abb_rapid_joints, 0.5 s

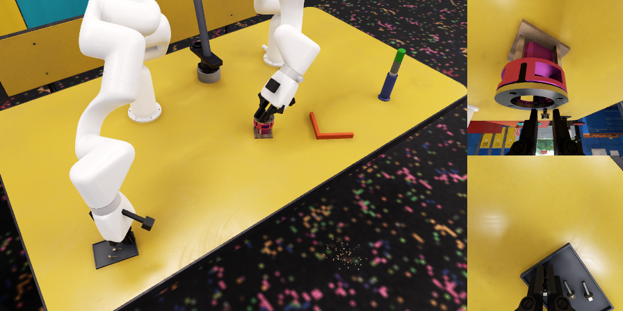R joints -6 37 -30 105 36 45 -99, 550 -614 791, 10 10 -99, 67 -75 -1, 4. L joints 32 12 8 132 77 30 62, 419 -43 863, 0 -66 -76, 100 0 0, 19. Camera 1148 -681 1674, -56 40 -73, 57 82 1
T_ROB_R: MoveAbsJ [-5.9,37.1,-29.7,105.3,36.4,45.2,-98.7], vmax, fine, tool0;
T_ROB_R: g_MoveTo 4.4;
T_ROB_L: MoveAbsJ [31.8,11.8,7.8,132.2,77.0,29.5,61.6], vmax, fine, tool0;
T_ROB_L: g_MoveTo 18.9;

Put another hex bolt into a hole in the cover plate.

T_ROB_R: MoveAbsJ [-5.5,36.1,-30.2,105.4,35.6,46.1,-98.0], vmax, fine, tool0;
T_ROB_R: g_MoveTo 0.0;
T_ROB_L: MoveAbsJ [31.9,10.4,7.6,132.4,75.2,30.0,63.7], vmax, fine, tool0;
